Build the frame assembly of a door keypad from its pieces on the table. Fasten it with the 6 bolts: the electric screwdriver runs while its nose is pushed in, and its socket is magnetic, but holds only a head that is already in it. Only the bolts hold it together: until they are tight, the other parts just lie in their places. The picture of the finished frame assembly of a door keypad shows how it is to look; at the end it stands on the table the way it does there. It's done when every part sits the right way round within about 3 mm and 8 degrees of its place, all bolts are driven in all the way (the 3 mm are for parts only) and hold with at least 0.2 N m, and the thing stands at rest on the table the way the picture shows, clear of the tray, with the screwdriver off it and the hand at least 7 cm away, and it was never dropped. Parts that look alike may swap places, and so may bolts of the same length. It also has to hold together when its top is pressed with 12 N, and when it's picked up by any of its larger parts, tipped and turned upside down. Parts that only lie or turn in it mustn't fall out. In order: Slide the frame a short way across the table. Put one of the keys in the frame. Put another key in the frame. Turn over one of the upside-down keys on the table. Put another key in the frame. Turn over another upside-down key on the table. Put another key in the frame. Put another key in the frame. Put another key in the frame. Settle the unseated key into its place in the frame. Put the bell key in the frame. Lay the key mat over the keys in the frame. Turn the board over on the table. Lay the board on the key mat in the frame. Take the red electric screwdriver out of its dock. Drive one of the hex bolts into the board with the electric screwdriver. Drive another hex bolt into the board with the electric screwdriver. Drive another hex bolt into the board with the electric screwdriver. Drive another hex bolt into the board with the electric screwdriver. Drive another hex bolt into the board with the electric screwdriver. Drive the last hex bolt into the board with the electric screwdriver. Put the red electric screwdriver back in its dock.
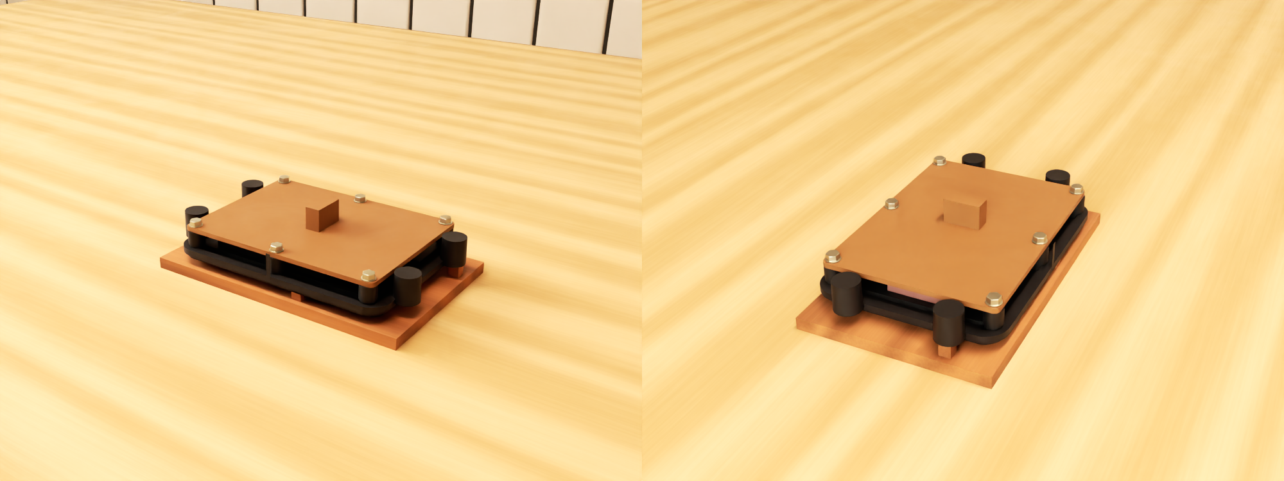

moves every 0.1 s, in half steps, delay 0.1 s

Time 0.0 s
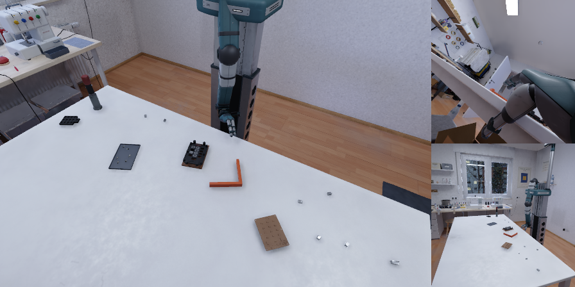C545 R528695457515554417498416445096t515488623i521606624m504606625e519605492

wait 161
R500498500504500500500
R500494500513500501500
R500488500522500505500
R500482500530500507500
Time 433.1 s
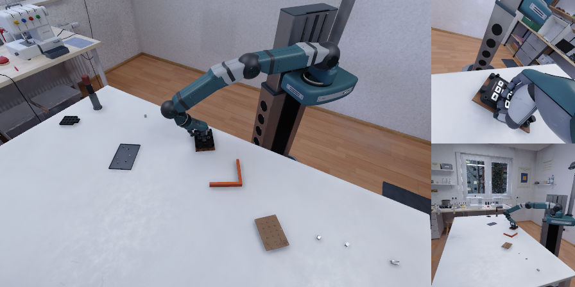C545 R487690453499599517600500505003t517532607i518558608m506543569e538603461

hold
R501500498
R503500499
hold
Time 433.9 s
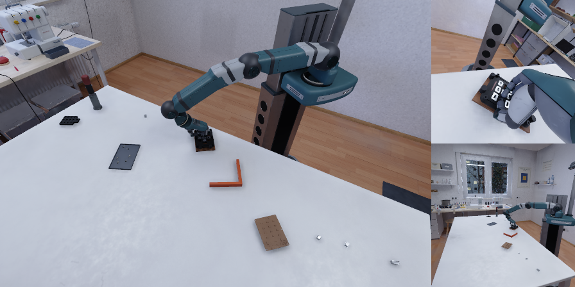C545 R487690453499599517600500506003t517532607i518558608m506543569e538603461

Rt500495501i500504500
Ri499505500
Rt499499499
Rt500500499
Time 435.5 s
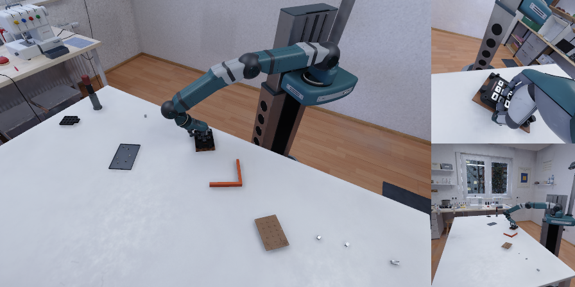C545 R487690453499599517600500506009t517529607i518563608m506543570e538603461

Ri500496500
Rt500502500
Rt500502500
Rt500503500i500499500
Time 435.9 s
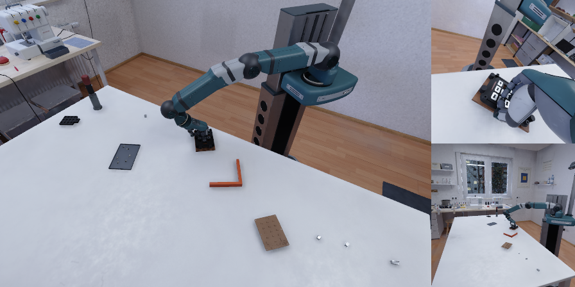C545 R487690452499599517600500506001t517534607i518557608m506543574e538603461

Rt500499499
R498502499t501501498i501497498m500500498
Rm500500497
R501502498m500500497
Rt500501500i500499500m500500497
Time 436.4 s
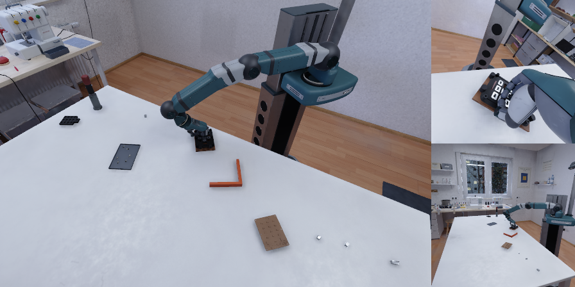C545 R487690452499599517600500506000t518536605i519555607m506543573e538604461

Rm500500497
Rm500500497
Rt500501500m500500497
Rt499501501i499502501m500500505
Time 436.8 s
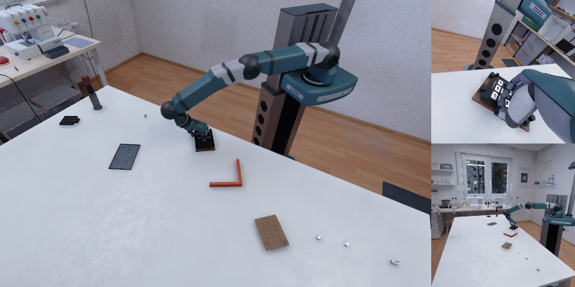C545 R487691452499599517600500506000t518537605i519554607m506543568e538604461

hold
hold
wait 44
Rt500497500i499503500
R500488500t500495500i499506500
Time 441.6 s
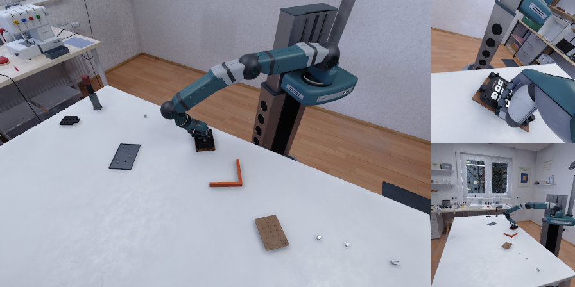C545 R487690452499599517600500506000t517538606i519556608m506543574e538604461

R502472501t500497500i499503500
R508458495501500503500t500491501i499509500
R513448487501500506500t500491502i499508500
R517450463504500512500
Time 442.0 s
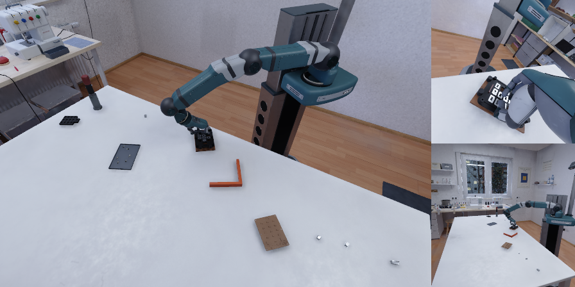C545 R488685452498599517600501506004t517533606i518561608m506543574e538597460

R519460434507502519500t500497499
R520476413508504524500
R522490407506506528500t500500499
R525496409503506528500
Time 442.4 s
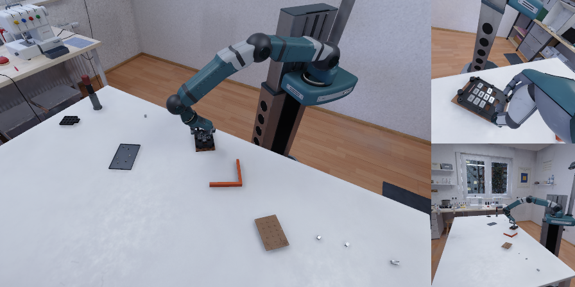C545 R491677439485597521599514504015t517526606i517568608m506543574e543581453

R528500411499506528500
R531502411497506527500
R534502410495508526500
R536502414494508525500
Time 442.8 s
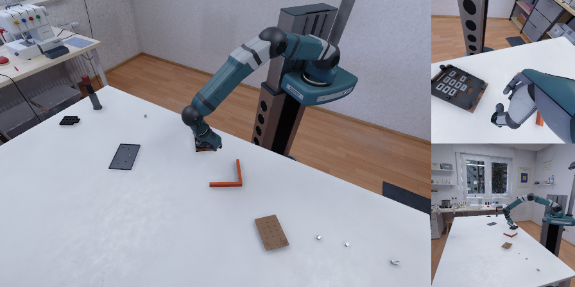C545 R497677418467591523594535499015t517526606i517568608m506543574e552573442

R540500419491508525500
R543498421489510524500
R546498420489510521500
R549498420487510520500
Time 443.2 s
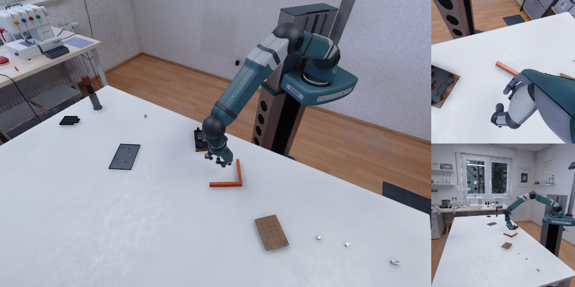C545 R506677399452585521585551490015t517526606i517568608m506543574e561567434

R552498422484508518500
R557496422482508517500
R561498423481510514500
R561500423480510513500
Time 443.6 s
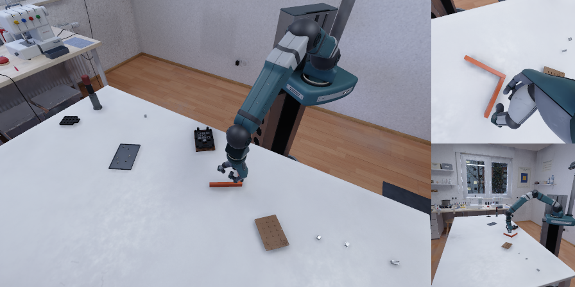C545 R517676381442580516577560478015t517526606i517568608m506543574e570562428

R562500426481510511500
R569500430479510510500
R574500433477510509500
R577498435477508507500
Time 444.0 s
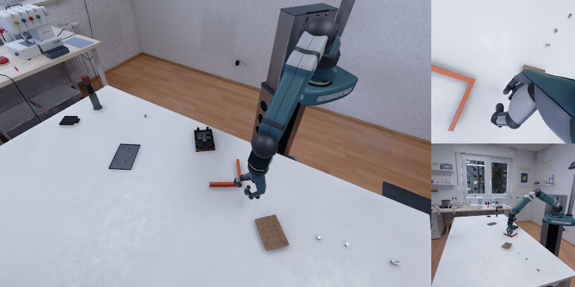C545 R530676364436576509569562462015t517526606i517568608m506543574e579559423

R579498439476508504500
R583498441475508503500
R584498442474508500500
R588500445475508498500
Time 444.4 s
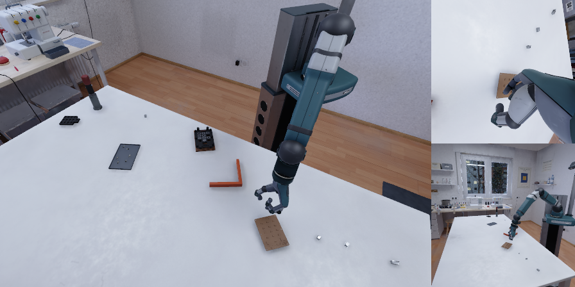C545 R547675351433575500563556447015t517526606i517568608m506543574e589556420

R590502448474508495500
R591502451474506495500
R592500452475506494500
R596498457475506491500
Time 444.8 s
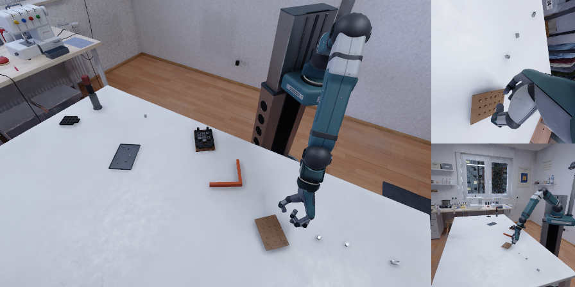C545 R565675339435575489561543434015t517526606i517568608m506543574e598556417

R597498460473504490500
R595498466474504488500
R596500469475504487500
R597502472476504485500
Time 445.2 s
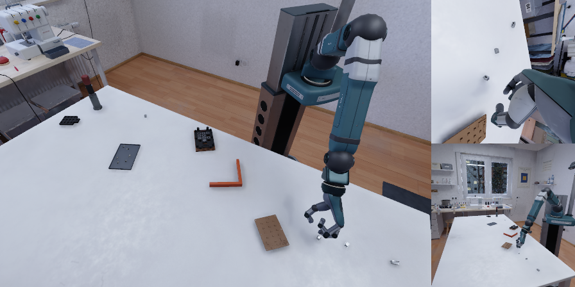C545 R585675330440577477561525425015t517526606i517568608m506543574e607556414

R597504474477502483500
R588516478481500485500
R575534479484498488500
R551544483491498492500
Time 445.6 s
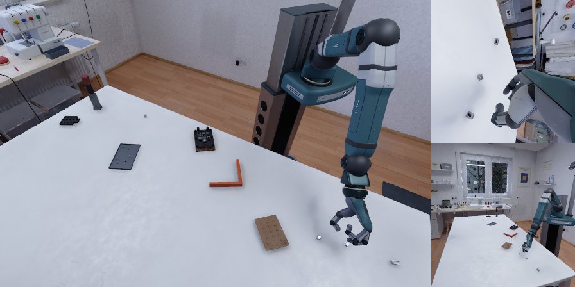C545 R605677324449579466561505421015t517526606i517568608m506543574e615558412

R531544489
R514528493498498499500
R507512497
hold
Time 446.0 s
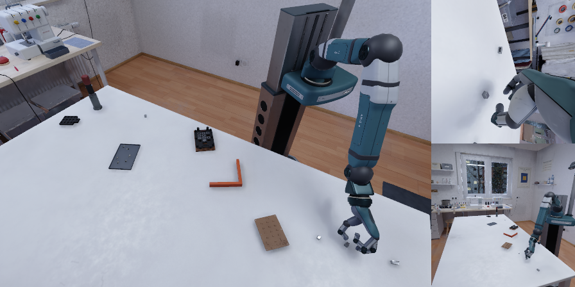C545 R613685321452579462562500421015t517526606i517568608m506543574e618566407

hold
hold
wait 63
R500504504t500502499i500498499
R499512513t500504499i501496499m500500499
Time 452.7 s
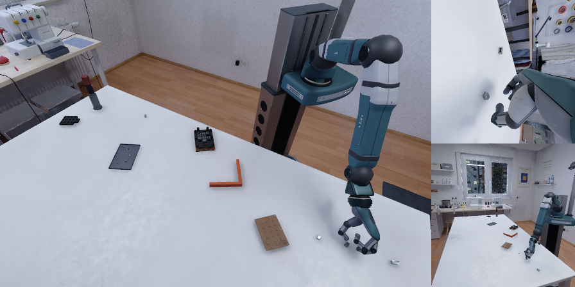C545 R613685321452579462562500422015t517526606i517568608m506543574e619566407

R498518518t500507498i501493498m500500497
R499518516t500507498i501493498
R498514511501502498500m500500497
R500506504t500496502i499504502m500500502
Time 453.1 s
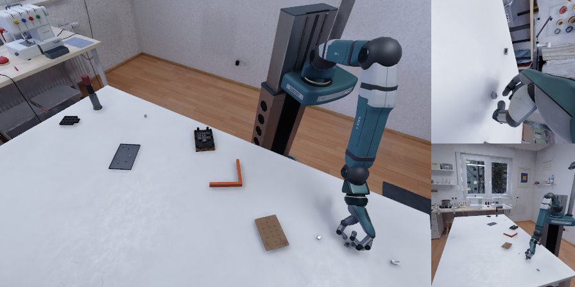C545 R613689324452579462562500421004t517533604i518561606m506543571e619567407

R499502502500500500500
hold
Rm500500502
hold
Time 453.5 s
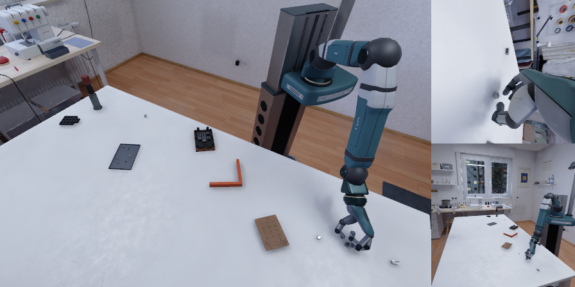C545 R613690324452579462562500421011t517528607i517566608m506543574e618568406

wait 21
R502504497
R507512493
R507516493
R505518496
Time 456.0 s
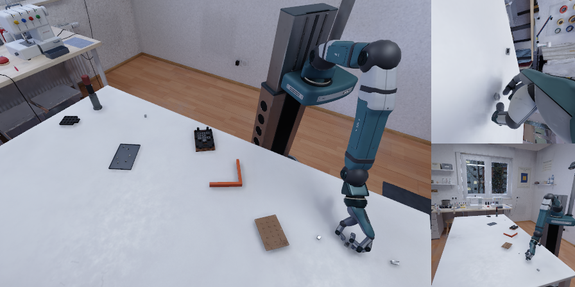C545 R614691323452579462562500421011t517528607i517566608m506543574e619569406

R504512498500500500500
hold
hold
hold
hold
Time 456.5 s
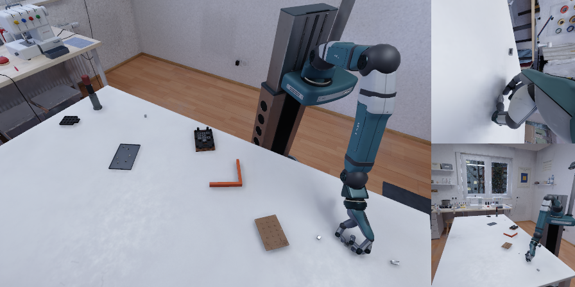C545 R614693323453580462562500421011t517528607i517566608m506543574e619571405

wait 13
Rt500504500i500496500
Rt500505500i500495500
Ri500495500
Ri501495500
Ri501495500
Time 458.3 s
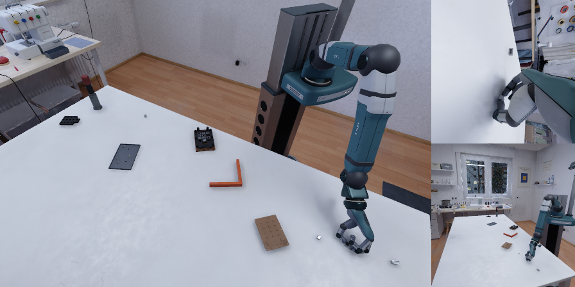C545 R614693323453580462562500421005t517532607i518561608m506543574e619571405

Rt500501500i501495500
Rt500502500i500495500
Rt500503500i500495500
Rt500499499i500499499
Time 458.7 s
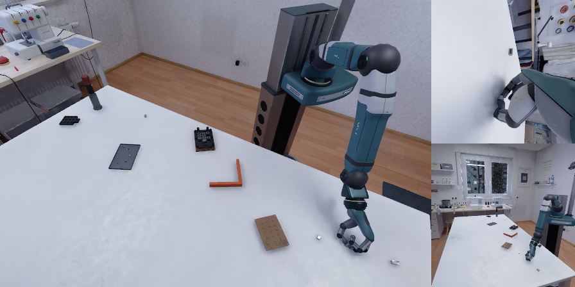C545 R614693323453580462562500421001t517534607i518556608m506543574e619571405

Rt501501498i501498498m500500499
Rt501502498i501497498m500500497
hold
Rm500500497
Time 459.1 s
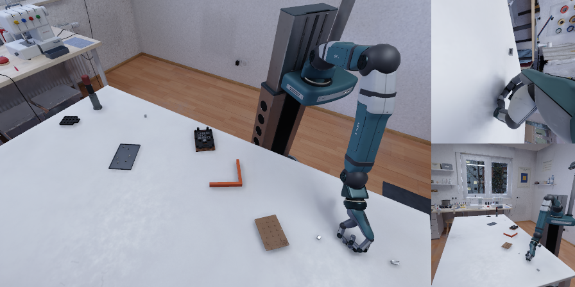C545 R614693323453580462562500421001t518534606i519556608m506543572e619571405

Rt500502499m500500497
Rm500500497
Rm500500497
Ri500497498
Rm500501498
R498500499502504497500
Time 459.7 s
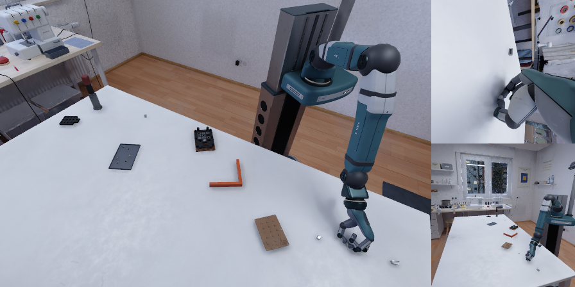C545 R614693323453580462562500421000t518534606i519556608m507543568e619571405

R498498499506510490500
R497498501511516483500
R497498501513520480500
R498496499513522480500
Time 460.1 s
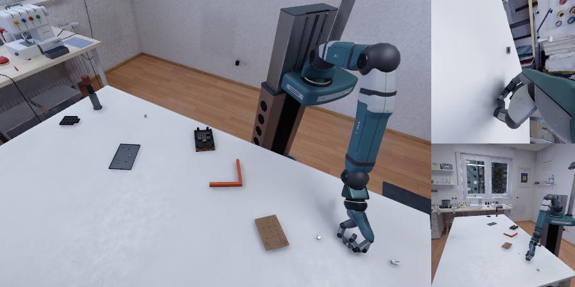C545 R614693323456584469556499417001t518534606i519556608m507544566e619570405

R498496499511522479500
R498498499511524479500
R498498499510526478500
R498498499508526477500
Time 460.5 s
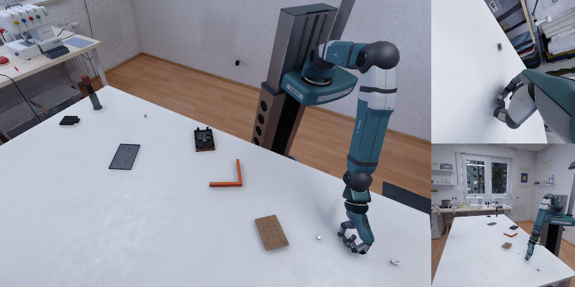C545 R614693324467593484541499409001t518534606i519556608m507544566e618570406

R498498499507526478500
R497500501506526480500
R499500502504528479500
R500500500504528479500
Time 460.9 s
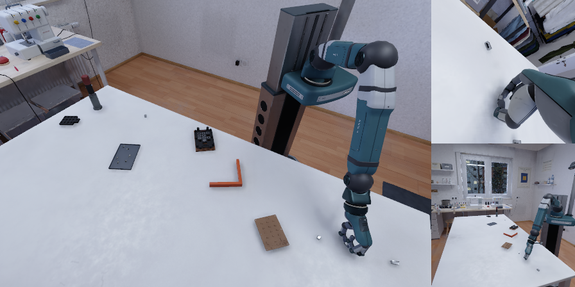C545 R614693324480598495522499402001t518534606i519556608m507544566e617570406

R500500500503528481500
R499500502501528479500
R499500502499528480500
R497500501499528480500
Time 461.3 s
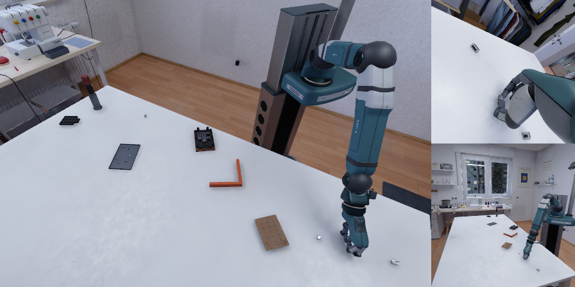C545 R615693324496600499500499400001t518534606i519556608m507544566e616570406

R497502501499528480500t499502499
R499502502496528481500
R499500502494528480500
R499502502494526480500
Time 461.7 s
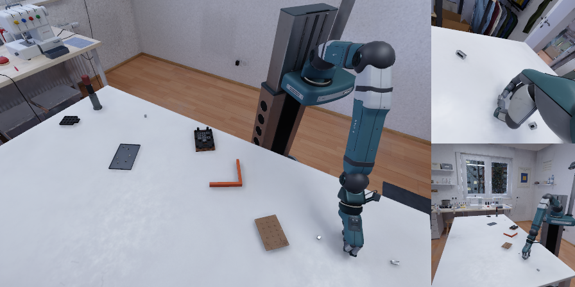C545 R615693325511599496479499402001t517534606i519556608m507544566e615570406

R499502502494526480500
R499502502492526479500
R499502502490526479500
R499502502490524479500
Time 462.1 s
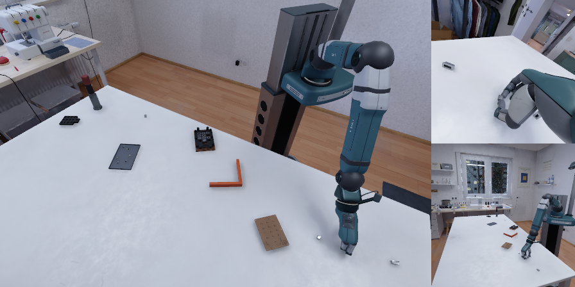C545 R615693324525596488459499409001t517534606i519556608m507544566e614570406

R500504500488524478500
R500504500485524479500
R500504500485522479500
R499504502485520479500
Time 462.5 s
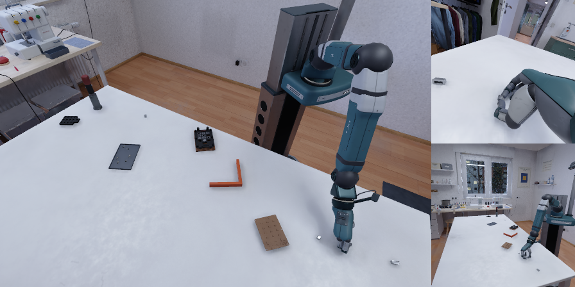C545 R616694324536589473442499418001t517534606i519556608m507544566e614571405

R499504502486518481500
R500504500486514484500
R500502500489510488500
R500502500494506494500
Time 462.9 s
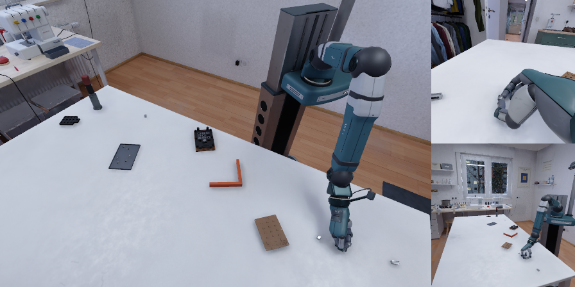C545 R616694324544580458431500427001t517534606i519556608m507544566e613573404

hold
hold
R500502500500500500500
hold
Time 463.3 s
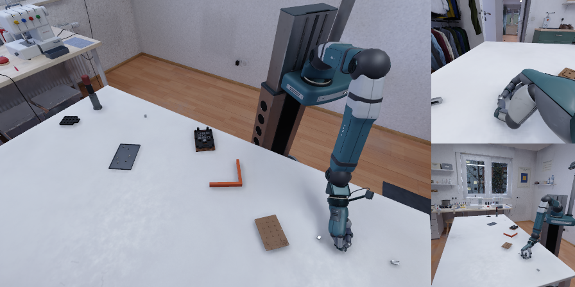C545 R616694324545577455430500429001t517534606i519556608m507544566e613574404

hold
hold
R500500500
Rt500501499i500498499
Rt500501500i500499500
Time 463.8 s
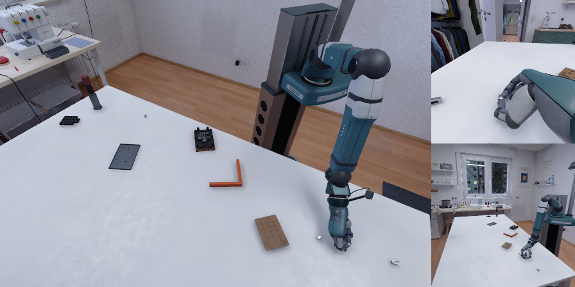C545 R616694324545577455430500429001t517534606i519556608m507544566e613574404

Rt500498500i500502500
Rt500496500i500504500
Rt500493500i499509499m500500501
Rt500494501i499509500m500499504
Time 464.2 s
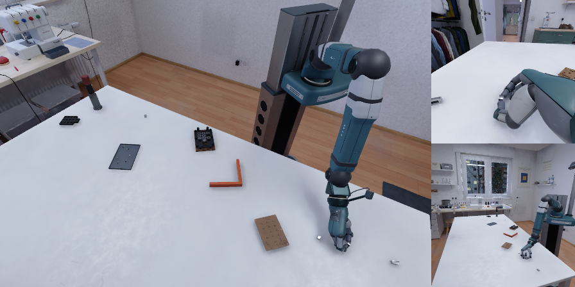C545 R616694324545577455430500429005t517531606i519558608m507544566e613574404

Rt500497500i499506500m500500505
Rm500500505
Rm500500504
Rt500501500
